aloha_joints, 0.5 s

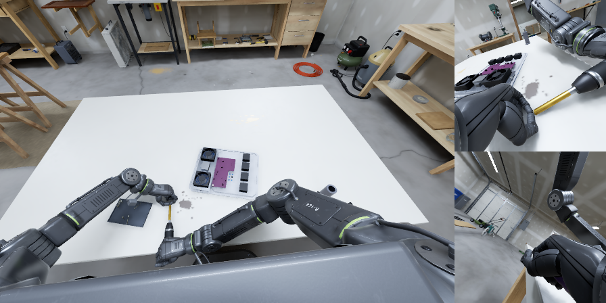R joints 41 1 -122 76 59 23 -7, 175 225 770, -18 65 -73, 2 75 66, 0, tips 30 55 86, 17 32 57, 4 30 59, -7 24 57, -18 23 57. L joints 25 46 -54 77 100 -64 -64, 373 212 757, -38 -10 -92, -24 97 0, 0, tips 15 -34 89, 16 -45 91, 5 -37 55, -8 -35 49, -18 -34 45. Torso joints 793. Base. Head -6 54. Camera 125 -6 1453, 58 -6 -81, -10 -99 0
[0.433, 0.804, -0.941, 1.350, 1.746, -1.122, -1.114, 0.00, 0.015, -0.034, 0.089, 0.016, -0.045, 0.091, 0.005, -0.037, 0.055, -0.008, -0.035, 0.049, -0.018, -0.034, 0.045, 0.712, 0.020, -2.137, 1.319, 1.025, 0.397, -0.125, 0.00, 0.030, 0.055, 0.086, 0.017, 0.032, 0.057, 0.004, 0.030, 0.059, -0.007, 0.024, 0.057, -0.018, 0.023, 0.057, 0.793, 0.000, 0.000, 0.000, -0.104, 0.942]

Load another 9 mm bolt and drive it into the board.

[0.430, 0.799, -0.943, 1.341, 1.745, -1.120, -1.122, 0.00, 0.015, -0.036, 0.088, 0.016, -0.043, 0.090, 0.005, -0.037, 0.055, -0.008, -0.035, 0.049, -0.017, -0.033, 0.045, 0.713, 0.022, -2.123, 1.303, 0.956, 0.393, -0.055, 0.00, 0.028, 0.057, 0.084, 0.016, 0.038, 0.046, 0.005, 0.038, 0.042, -0.009, 0.035, 0.043, -0.018, 0.035, 0.039, 0.793, 0.000, 0.000, 0.000, -0.104, 0.943]
